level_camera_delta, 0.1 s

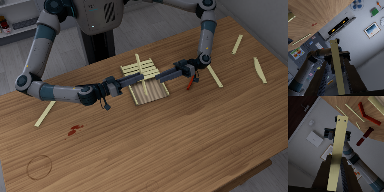R -4 873 716, 89 0 46, -40 50 77, 23. L 96 917 738, -89 0 -46, 40 -50 -77, 38. Base. Camera 1133, 2 82 57, 100 -2 0

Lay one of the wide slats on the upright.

R500500500500500500496 L471514475500500500500 B500500500
